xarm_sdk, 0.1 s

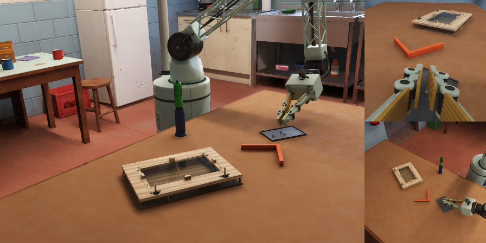R 212 -622 60, -76 -51 -39, -51 85 -12, 10. Base. Camera -535 -1809 574, 26 90 -35, 95 -30 -5
arm.set_servo_cartesian([212.4, -621.7, 59.7, -162.9, -65.6, -164.8])
arm.set_gripper_position(48)
base.move(0.0, 0.0, 0.0)

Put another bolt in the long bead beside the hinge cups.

arm.set_servo_cartesian([214.4, -620.5, 52.9, -174.8, -69.7, -151.5])
